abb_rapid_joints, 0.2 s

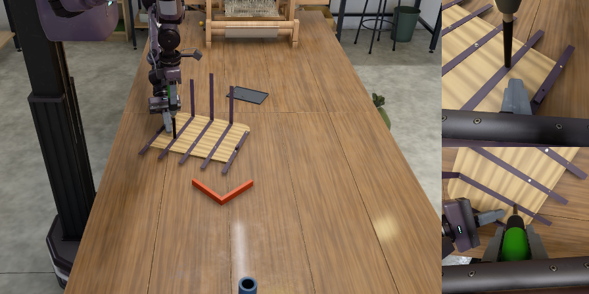R joints 107 24 -128 128 -57 -5 -7, 315 -99 932, -1 0 -100, 24 -97 0, 30. L joints 36 40 -103 102 2 -11 -144, 290 -60 785, 18 -77 -61, -97 -23 0, 0. Torso joints 804. Base. Camera 471 -1428 1655, 0 82 -57, 100 0 0
T_ROB_R: MoveAbsJ [107.0,24.4,-127.6,127.7,-56.6,-5.0,-7.4], vmax, fine, tool0;
T_ROB_R: g_MoveTo 30.0;
T_ROB_L: MoveAbsJ [35.8,39.8,-103.2,102.2,1.6,-10.7,-144.4], vmax, fine, tool0;
T_ROB_L: g_MoveTo 0.0;
Set_torso [804.3];
Set_base [0.0,0.0,0.0];

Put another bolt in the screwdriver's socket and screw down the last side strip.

T_ROB_R: MoveAbsJ [106.6,24.4,-128.0,127.5,-56.2,-5.6,-7.6], vmax, fine, tool0;
T_ROB_R: g_MoveTo 0.0;
T_ROB_L: MoveAbsJ [35.8,39.8,-103.2,102.0,1.5,-10.8,-144.3], vmax, fine, tool0;
